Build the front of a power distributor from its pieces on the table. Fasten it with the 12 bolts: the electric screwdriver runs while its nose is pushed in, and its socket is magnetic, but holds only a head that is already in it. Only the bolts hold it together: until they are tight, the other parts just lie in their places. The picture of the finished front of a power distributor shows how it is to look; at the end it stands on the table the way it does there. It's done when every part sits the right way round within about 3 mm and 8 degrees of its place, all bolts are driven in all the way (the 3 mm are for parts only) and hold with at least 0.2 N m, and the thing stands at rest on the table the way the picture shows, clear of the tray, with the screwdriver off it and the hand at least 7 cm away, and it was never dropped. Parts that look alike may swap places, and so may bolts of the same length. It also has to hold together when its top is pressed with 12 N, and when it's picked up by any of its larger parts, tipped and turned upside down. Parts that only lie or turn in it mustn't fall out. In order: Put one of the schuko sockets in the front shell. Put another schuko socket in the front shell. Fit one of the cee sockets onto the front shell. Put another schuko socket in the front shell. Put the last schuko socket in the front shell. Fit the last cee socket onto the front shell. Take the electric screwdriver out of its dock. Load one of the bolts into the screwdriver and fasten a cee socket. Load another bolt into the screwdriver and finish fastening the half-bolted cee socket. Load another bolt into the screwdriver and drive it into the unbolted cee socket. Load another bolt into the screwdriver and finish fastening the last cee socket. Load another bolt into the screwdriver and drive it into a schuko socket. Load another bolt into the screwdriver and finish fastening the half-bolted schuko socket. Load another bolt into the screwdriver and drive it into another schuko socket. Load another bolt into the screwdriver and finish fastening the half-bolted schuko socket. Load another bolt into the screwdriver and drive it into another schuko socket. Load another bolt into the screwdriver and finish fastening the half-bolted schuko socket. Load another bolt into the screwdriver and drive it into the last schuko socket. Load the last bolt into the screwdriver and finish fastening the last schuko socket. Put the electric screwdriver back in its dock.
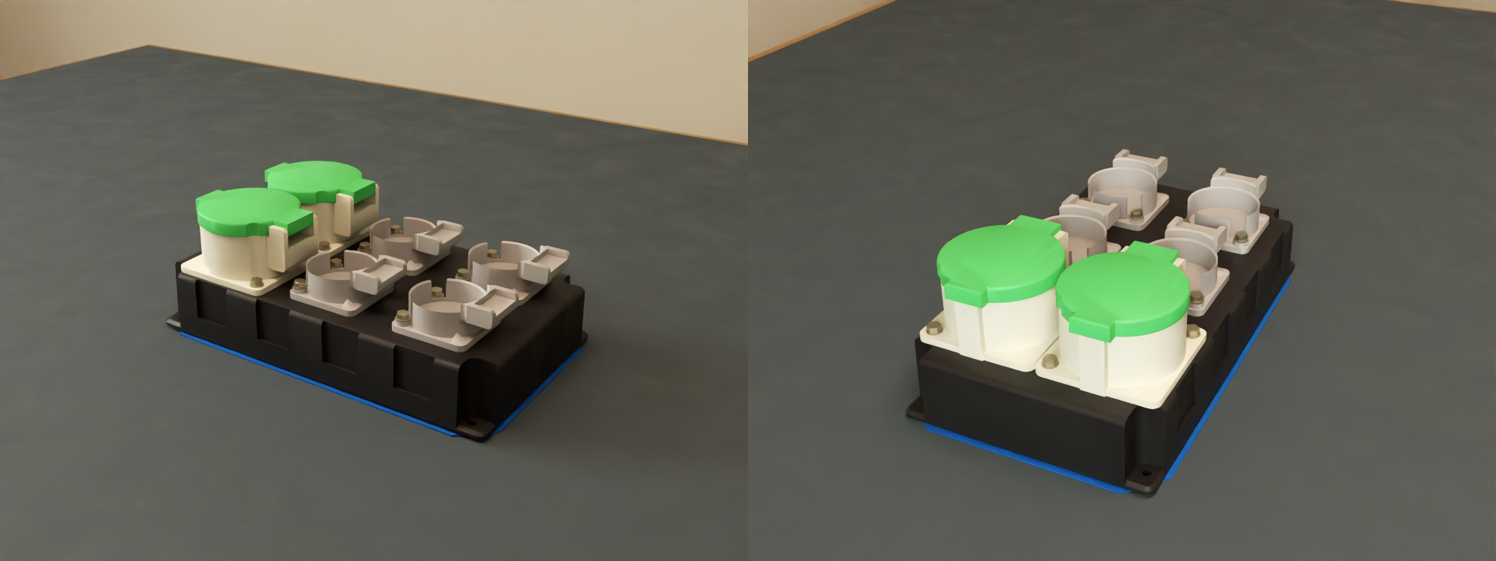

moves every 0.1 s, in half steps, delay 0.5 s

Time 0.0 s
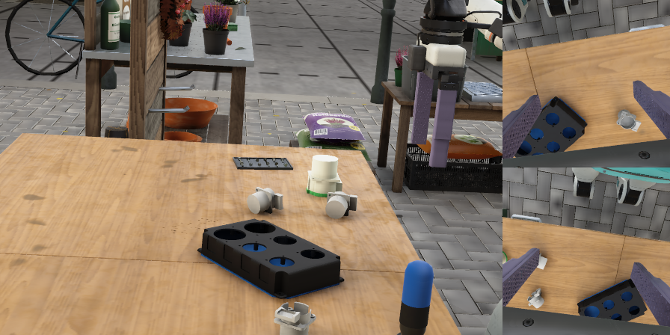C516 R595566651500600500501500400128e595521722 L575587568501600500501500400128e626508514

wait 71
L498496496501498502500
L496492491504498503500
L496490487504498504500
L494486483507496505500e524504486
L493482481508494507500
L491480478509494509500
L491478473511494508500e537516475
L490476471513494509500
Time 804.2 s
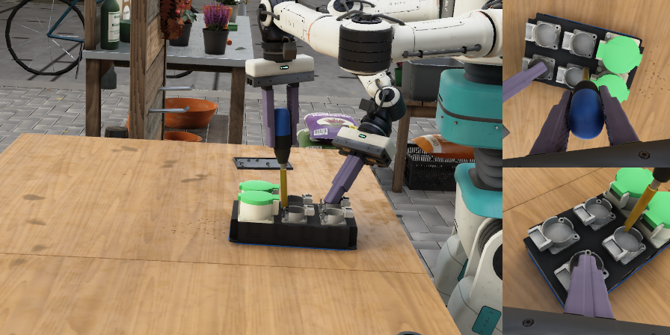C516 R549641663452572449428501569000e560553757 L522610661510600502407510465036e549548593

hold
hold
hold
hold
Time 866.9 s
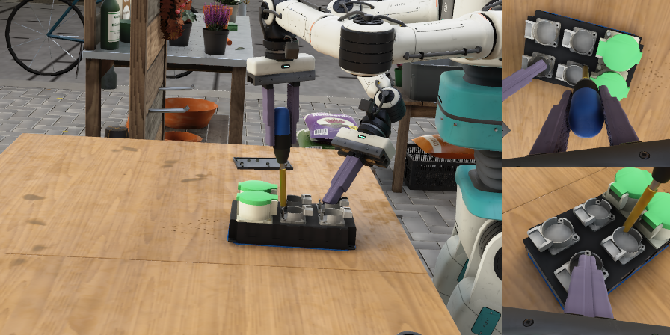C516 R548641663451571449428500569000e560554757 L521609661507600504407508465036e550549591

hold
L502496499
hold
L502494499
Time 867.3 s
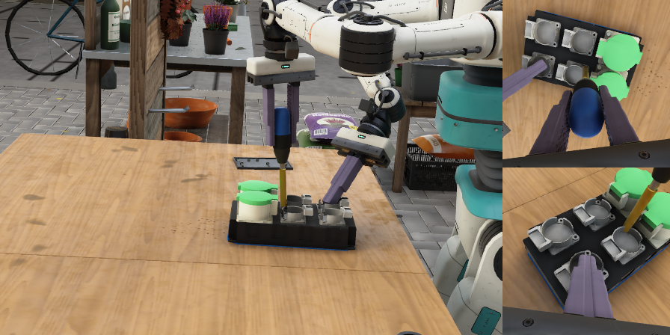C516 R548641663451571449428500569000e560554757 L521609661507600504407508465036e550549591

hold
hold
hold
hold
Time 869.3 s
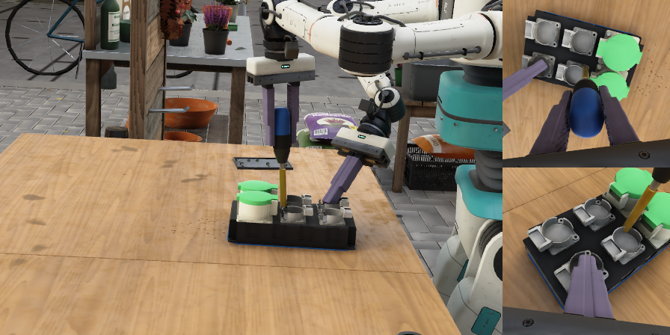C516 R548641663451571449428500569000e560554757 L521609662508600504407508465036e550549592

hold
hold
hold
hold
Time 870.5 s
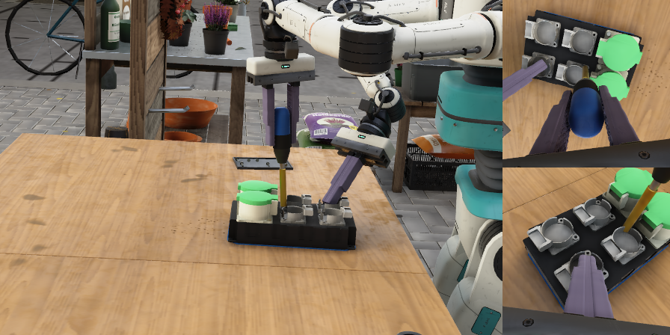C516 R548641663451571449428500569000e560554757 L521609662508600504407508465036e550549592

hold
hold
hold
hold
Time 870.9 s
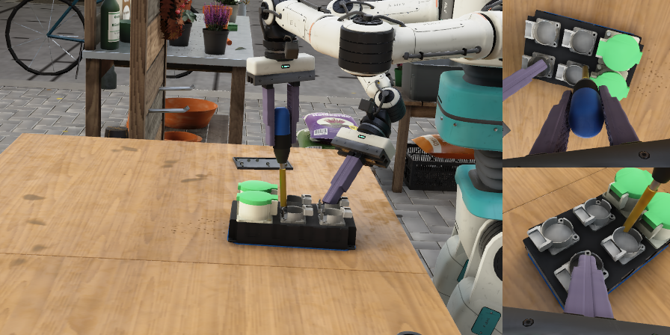C516 R548641663451571449428500569000e560554757 L521609662508600504407508465036e550549592

hold
hold
hold
hold
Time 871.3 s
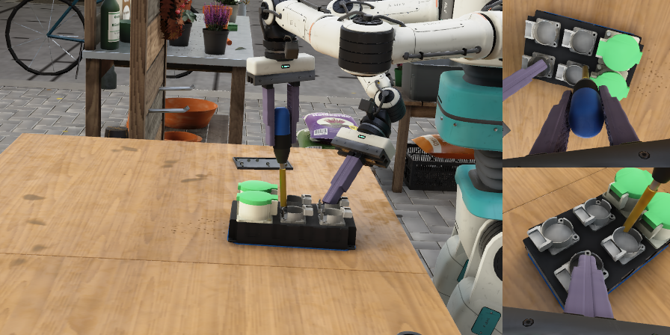C516 R548641663451571449428500569000e560554757 L521609662508600504407508465036e550549592

hold
hold
hold
hold
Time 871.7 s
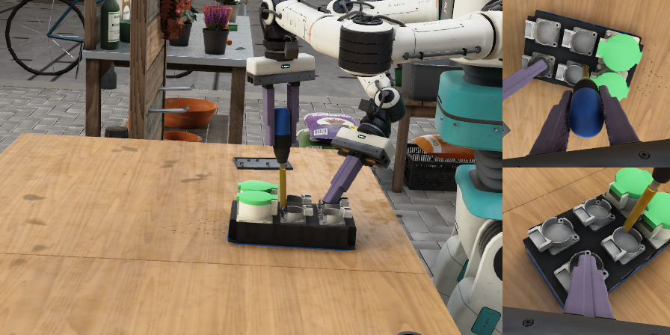C516 R548641663451571449428500569000e560554757 L521609662508600504407508465036e550549592

hold
L501492497
hold
L501490497
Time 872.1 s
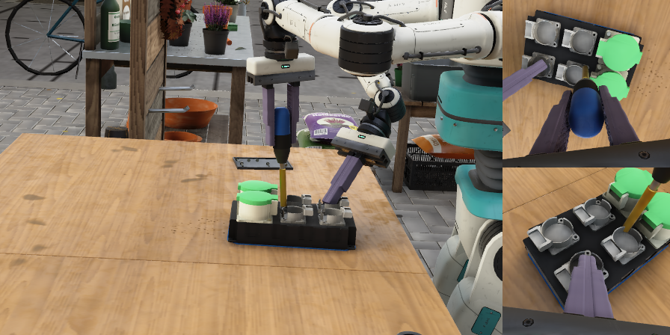C516 R548641663451571449428500569000e560554757 L521609662508600504407508465036e550549592

hold
L502488499
hold
hold
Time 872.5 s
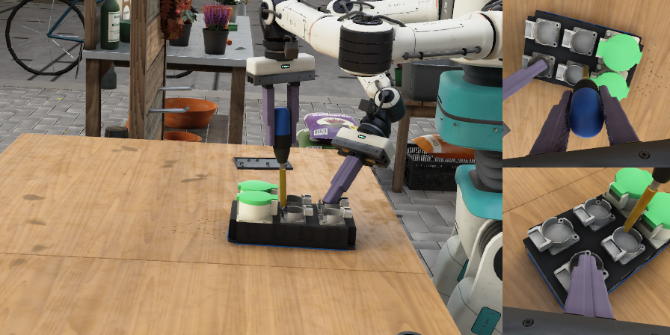C516 R548641663451571449428500569000e560554757 L521609662508600504407508465036e550549592

hold
hold
hold
hold
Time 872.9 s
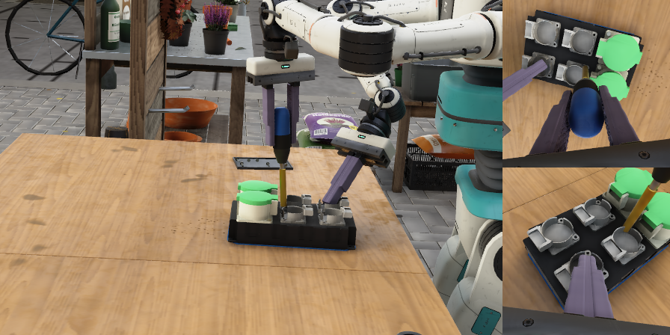C516 R548641663451571449428500569000e560554757 L521609661508600504407508465036e550549591

hold
hold
hold
hold
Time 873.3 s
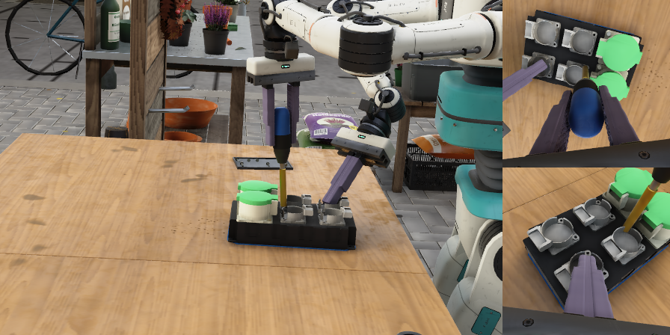C516 R548641663451571449428500569000e560554757 L521609661508600504407508465036e550549591

hold
hold
hold
hold
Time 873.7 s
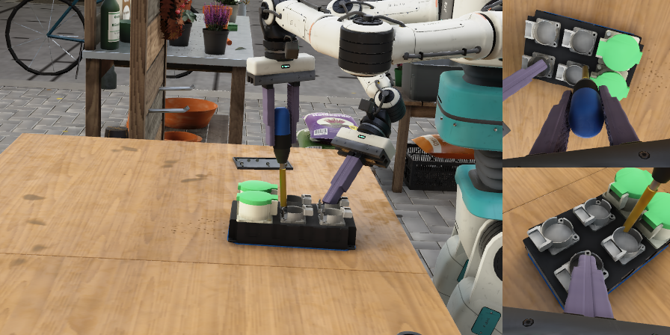C516 R548641663451571449428500569000e560554757 L521609661508600504407508465036e550549591

hold
hold
hold
hold
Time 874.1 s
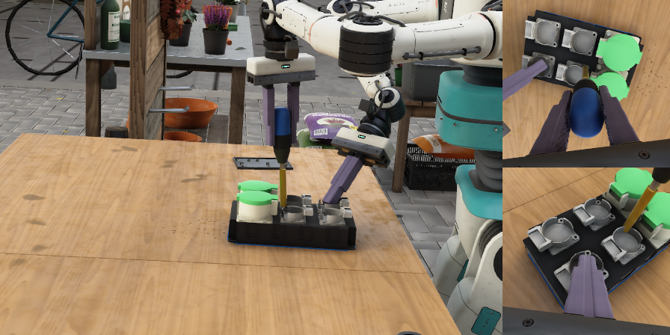C516 R548641663451571449428500569000e560554757 L521609661507600504407508465036e550549591

hold
hold
hold
hold
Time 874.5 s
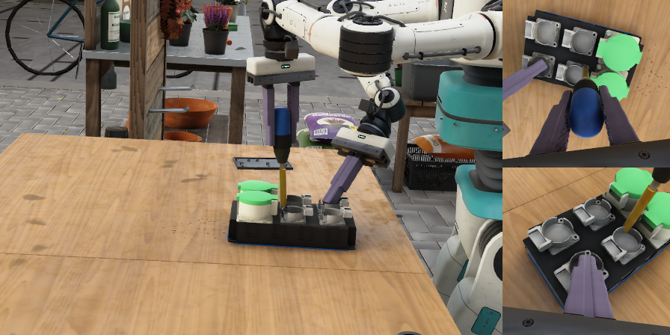C516 R548641663451571449428500569000e560554757 L521609661508600504407508465036e550549591

hold
hold
hold
hold
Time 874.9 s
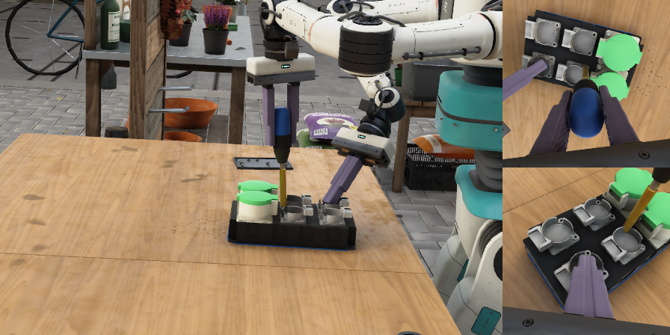C516 R548641663451571449428500569000e560554757 L521609661508600504407508465036e550549591

hold
hold
hold
hold
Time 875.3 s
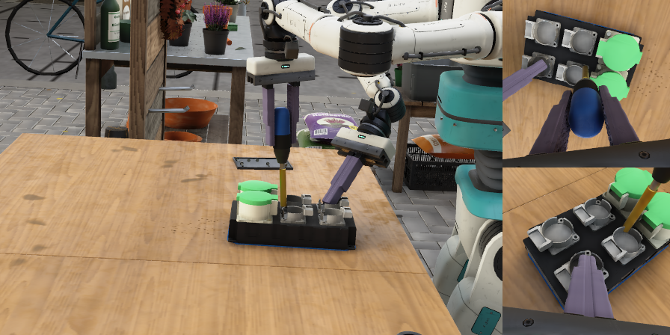C516 R548641663451571449428500569000e560554757 L521609661508600504407508465036e550549591

hold
hold
hold
hold
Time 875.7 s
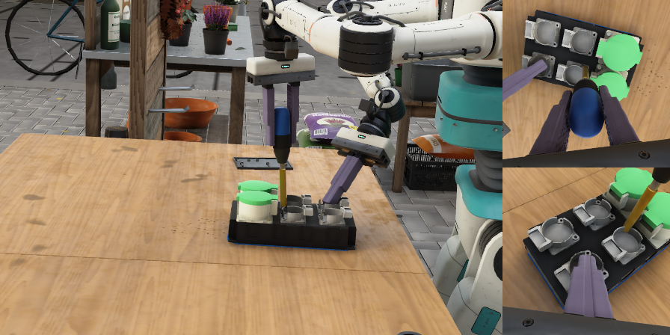C516 R548641663451571449428500569000e560554757 L521609662508600504407508465036e550549592

hold
hold
hold
hold
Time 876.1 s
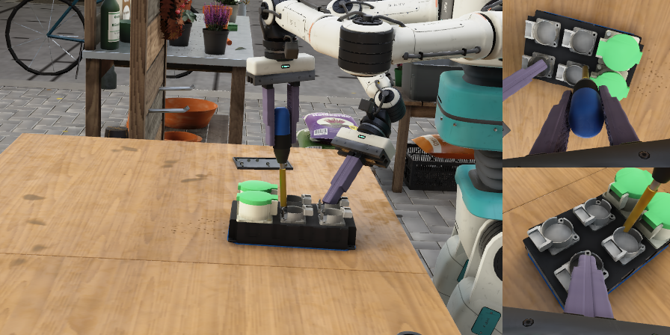C516 R548641663451571449428500569000e560554757 L521609661508600504407508465036e550549592

hold
hold
hold
hold
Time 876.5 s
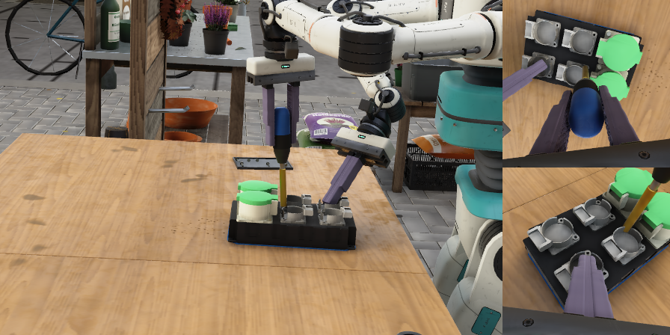C516 R548641663451571449428500569000e560554757 L521609662508600504407508465036e550549592

hold
hold
hold
hold
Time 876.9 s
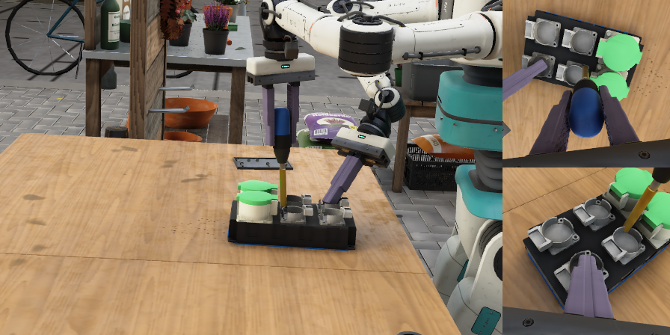C516 R548641663451571449428500569000e560554757 L521609662508600504407508465036e550549592

hold
hold
hold
hold
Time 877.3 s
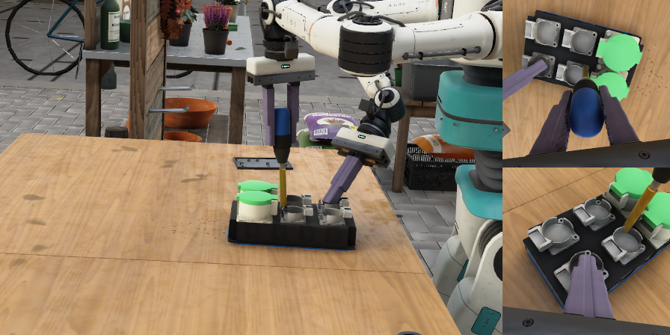C516 R548641663451571449428500569000e560554757 L521609662508600504407508465036e550549592

hold
hold
hold
hold
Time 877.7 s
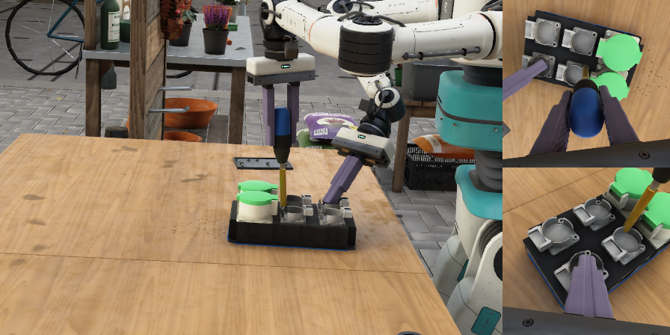C516 R548641663451571449428500569000e560554757 L521609662508600504407508465036e550549592

hold
hold
hold
hold
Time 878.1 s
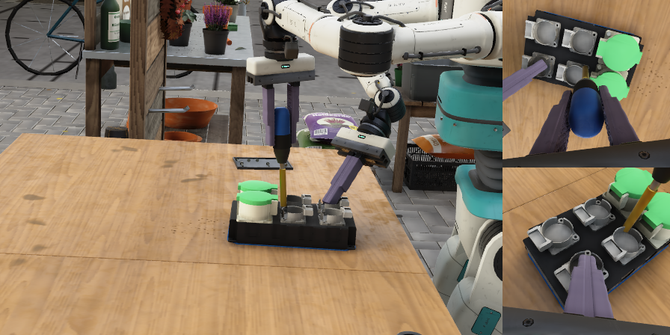C516 R548641663451571449428500569000e560554757 L521609662508600504407508465036e550549592

hold
hold
hold
hold
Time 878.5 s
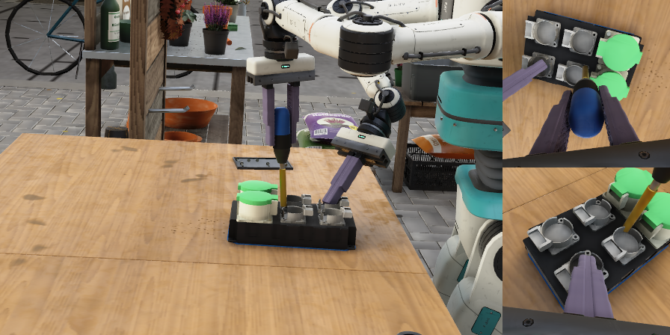C516 R548641663451571449428500569000e560554757 L521609661508600504407508465036e550549592

hold
hold
hold
hold
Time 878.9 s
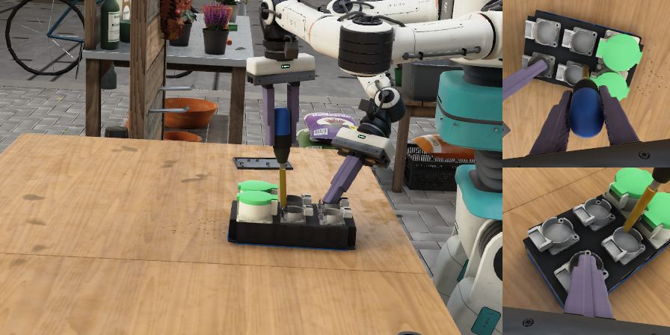C516 R548641663451571449428500569000e560554757 L521609662508600504407508465036e550549592

hold
hold
hold
hold
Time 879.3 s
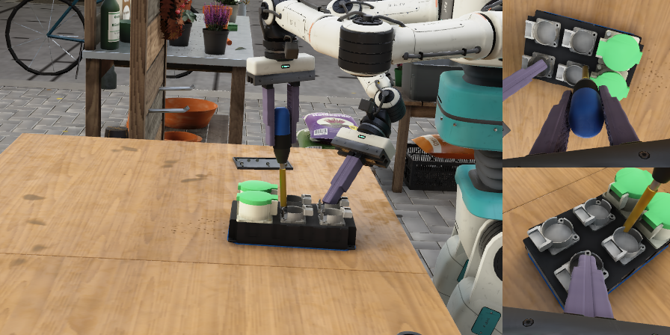C516 R548641663451571449428500569000e560554757 L521609661508600504407508465036e550549592

hold
hold
hold
hold
